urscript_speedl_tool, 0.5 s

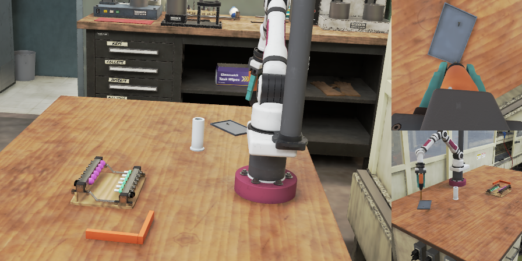R 225 515 1977, -15 97 19, 62 -5 78, 32. Camera 652, 1 31 95, 100 -5 0

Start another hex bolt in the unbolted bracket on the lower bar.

speedl(in_tool([0.079, -0.091, 0.044, -0.56, -0.78, -0.59]), a=5)
rq_move(255)
